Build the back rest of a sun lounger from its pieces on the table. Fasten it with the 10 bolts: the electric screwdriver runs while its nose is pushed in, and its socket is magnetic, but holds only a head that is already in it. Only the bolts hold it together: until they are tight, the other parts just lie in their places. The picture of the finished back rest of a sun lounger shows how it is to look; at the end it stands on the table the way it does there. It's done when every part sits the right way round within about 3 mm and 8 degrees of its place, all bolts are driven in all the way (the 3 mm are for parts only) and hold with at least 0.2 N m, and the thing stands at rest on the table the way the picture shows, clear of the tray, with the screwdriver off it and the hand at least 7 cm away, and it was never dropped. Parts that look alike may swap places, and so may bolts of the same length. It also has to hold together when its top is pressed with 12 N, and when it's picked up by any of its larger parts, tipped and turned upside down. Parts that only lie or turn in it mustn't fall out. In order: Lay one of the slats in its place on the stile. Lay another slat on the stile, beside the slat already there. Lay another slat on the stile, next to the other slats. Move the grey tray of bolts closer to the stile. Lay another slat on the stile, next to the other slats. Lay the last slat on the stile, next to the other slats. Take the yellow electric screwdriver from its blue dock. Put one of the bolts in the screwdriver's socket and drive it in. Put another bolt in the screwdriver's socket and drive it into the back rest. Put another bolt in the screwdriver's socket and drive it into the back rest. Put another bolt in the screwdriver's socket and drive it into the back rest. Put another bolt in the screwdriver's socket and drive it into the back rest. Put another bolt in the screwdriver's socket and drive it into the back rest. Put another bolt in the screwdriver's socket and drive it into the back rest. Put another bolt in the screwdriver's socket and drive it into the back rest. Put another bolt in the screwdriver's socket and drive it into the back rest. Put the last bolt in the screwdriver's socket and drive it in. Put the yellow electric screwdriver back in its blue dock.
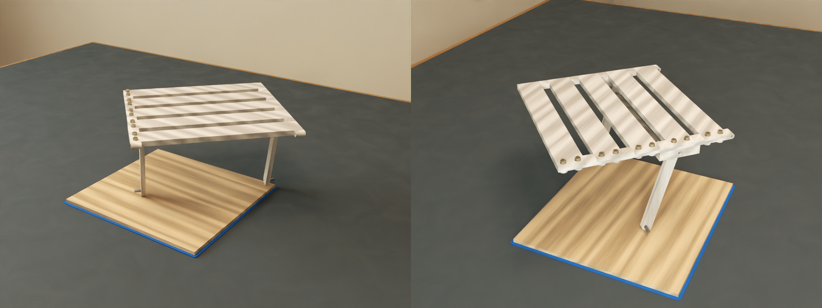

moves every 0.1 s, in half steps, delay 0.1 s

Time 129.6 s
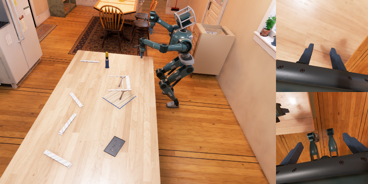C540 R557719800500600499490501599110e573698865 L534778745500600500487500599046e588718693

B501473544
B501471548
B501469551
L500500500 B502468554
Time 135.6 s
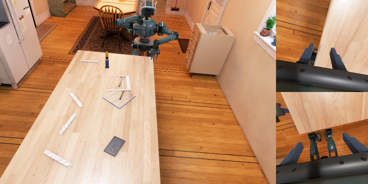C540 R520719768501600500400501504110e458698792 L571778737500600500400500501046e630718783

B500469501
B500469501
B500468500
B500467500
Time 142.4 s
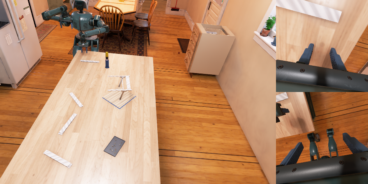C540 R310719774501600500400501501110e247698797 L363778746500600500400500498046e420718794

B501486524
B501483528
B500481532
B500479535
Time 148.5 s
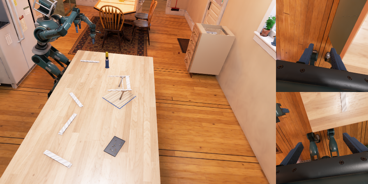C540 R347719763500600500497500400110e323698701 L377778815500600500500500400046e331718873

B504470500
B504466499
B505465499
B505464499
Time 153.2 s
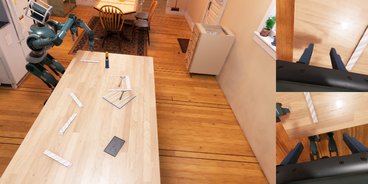C540 R352719711500600501496501400110e327698649 L382777760500600500499500400046e338717818

L495496413
L494498404
L493502402
L494512404500498500500
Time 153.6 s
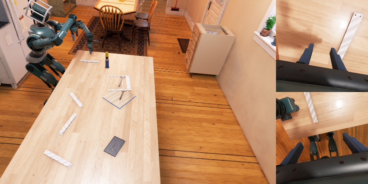C540 R352719711500600501496501400110e327698649 L382777743500600500499500400046e341718806

L496524418
L495536437
L498538459
L500530481
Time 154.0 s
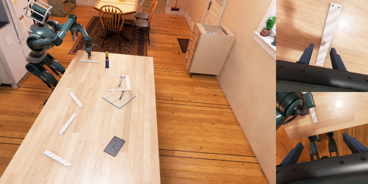C540 R352719711500600501496501400110e327698649 L380783724499600501500501400046e343722787

L500520494
hold
hold
hold
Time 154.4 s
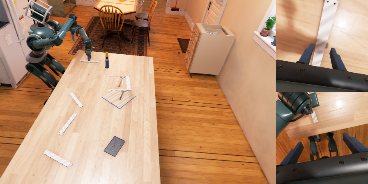C540 R352719711500600501496501400110e327698649 L381786723499600500500500400046e343724786

hold
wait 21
L499506502
L501514504
L502522505
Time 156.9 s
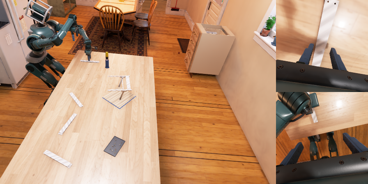C540 R352719711500600501496501400110e327698649 L381787723500600500500500400046e343724787

L501526503
L499524502
L500518500
L500512500
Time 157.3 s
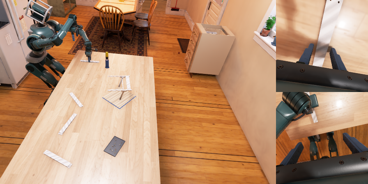C540 R352719711500600501496501400110e327698649 L381793724500600500500500400046e343727787

L500508500
L500504500
L500502500
L500500500500500500474
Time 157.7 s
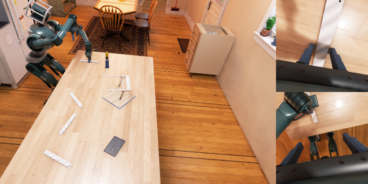C540 R352719711500600501496501400110e327698649 L381794724500600500500500400046e343728787

L500500500
hold
hold
hold
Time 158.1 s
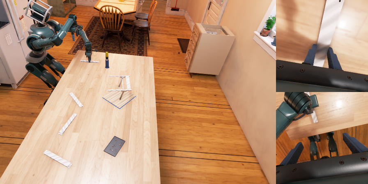C540 R352719711500600501496501400110e327698649 L381794724500600500500500400030e343728787

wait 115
R500502494500502500500 L500498500
R503506480499506497500e486490480 L500492500
R507514458495510496460e471480462 L500484500
R510522431494516494460e456476444 L500474500
R513528411494518494460e443476433 L501466503499500497500
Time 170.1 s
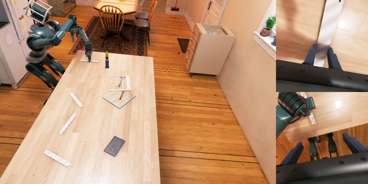C540 R353721707501600499492499400106e324696645 L381792724500600500500500400030e343727787

R515530399494518494460e437478433 L501456509499498496500
R515530399494516494460e440488438 L500450519500498494500
R514532401494514494467 L500448530501496492500
R515534399496514494500 L502448537499496491500
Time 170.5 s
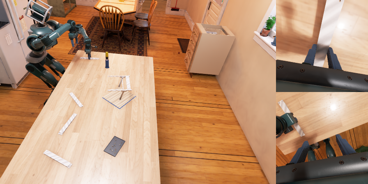C540 R356728683507600493477495403065e309693627 L381782726504600500501500400030e342719793

R514534397496516494500e459530449 L500450540499496491500
R513534398494514494500 L500456547499498491500e492464552
R513534398494514494500 L501458551499498491500
R515536399496514494500 L501458551500496494500
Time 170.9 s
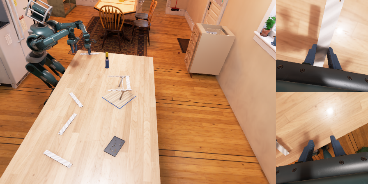C540 R360736661510599489467493406046e300700616 L381771736511599499504499400030e340712805

R516536402496514494500 L501460551500496494500
R515534399494514494500 L502462554498496493500
R515532399494512494500 L501464556498498493500
R514534401496512494500 L501464556501498492500
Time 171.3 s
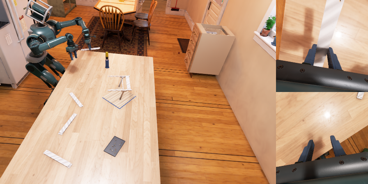C540 R363743642513598485458492410046e294706611 L381763746516599499506498400030e338709814

R513538400496514492500 L501464556501496492500
R514538401496514492500 L501466556500496494500
R514538401496514492500 L501466556498498493500
R514538403496512492500 L499466555498498493500
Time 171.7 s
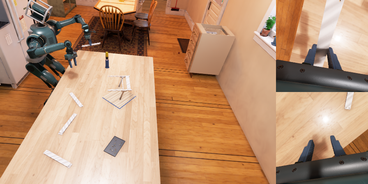C540 R366751619516597482449492415046e288712606 L381755759522597499508497400030e333706825

R514542401495512492500 L501466558499496491500
R514542401495514492500 L501468558501496492500
R514544401497514490500 L501468558500498494500
R516544404497514490500 L501468558498498493500
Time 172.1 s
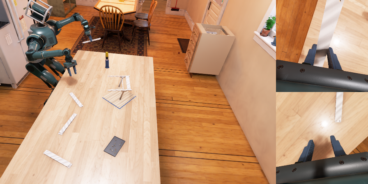C540 R370761595520595477439493421046e285718605 L380747773529596499511496401030e325704837

R516546404497514490500 L501468558499496491500
R514548409495514490500 L501470558500496489500e462494540
R513556411496516488500 L501472556498496489500
R513560424496516488500 L501474549497496490500
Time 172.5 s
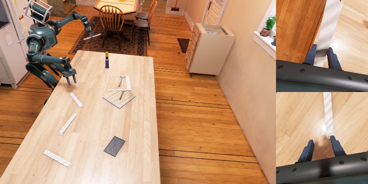C540 R373770577523593473431496427046e286720605 L380741784535594499512494401030e318704844

R510560442498514489500e519512507 L502480535498498493500
R508552465499510491500 L501488522499498496500
R506534483498506495500 L499496508501498498500
R503522497 L499498502
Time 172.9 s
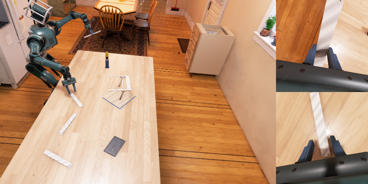C540 R375784563527591468424500435046e291724606 L380737792540591498514492401030e313705850

hold
hold
hold
R500500500
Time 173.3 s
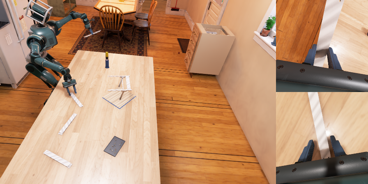C540 R375786563527591468423500436046e291724606 L380737792541591499514492401030e313705849

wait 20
R500502500
R500510500501500498500
R503518499
R503524499
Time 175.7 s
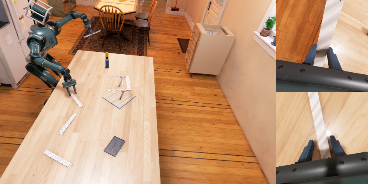C540 R375787563528591468423501436046e291724606 L380737792541591499514492401030e313705849

R502524501500502500500
R500520500
R498514499
R498510499
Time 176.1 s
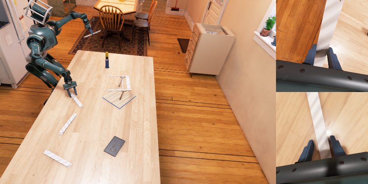C540 R375792563527591468423501436046e292726607 L380737792541591499514492401030e313705849

R500506500
hold
hold
R500500500500500500474
hold
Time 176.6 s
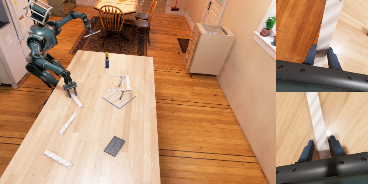C540 R375793563527591468423501436046e292726607 L380737792541591499514492401030e313705849

hold
hold
hold
hold
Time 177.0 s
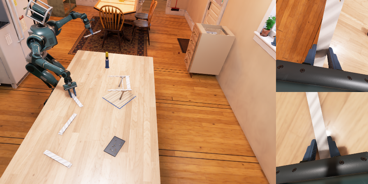C540 R375793563527591468423501436030e292726607 L380737792541591499514492401030e313705849

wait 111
R501498498
R501490498
R499478502500498500500
R500458511500492500500
R500444523501486498500
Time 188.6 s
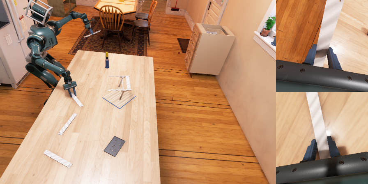C540 R375789563528591468424501435030e290725606 L380737792541591499514492401030e313705849

R503436546499478497500
R503436563497472497500
R503440580497472497500
R503444591497472497500
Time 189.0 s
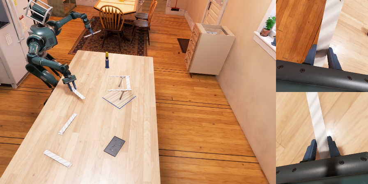C540 R376777572534590472434501425030e284723604 L380737792541591499514492401030e313705849

R504450595497472497500
R503456592497474497500
R503460597497476497500e492488499
R505460599497476497500
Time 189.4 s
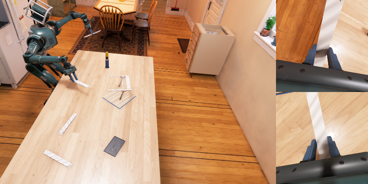C540 R376766592542588477451500413030e278722602 L380737792541591499514492401030e313705849

R505462598497476497500
R505464599495476496500
R505466599495476496500
R503466597495476496500
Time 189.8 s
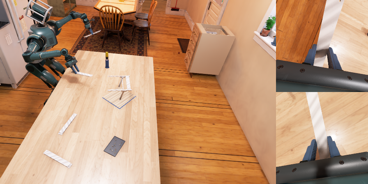C540 R377758614548586482468498405030e279719603 L380737792541591499514492401030e313705850

R503466597493478495500
R505466599493478495500
R504468601494476494500e531474513
R503470603494476494500
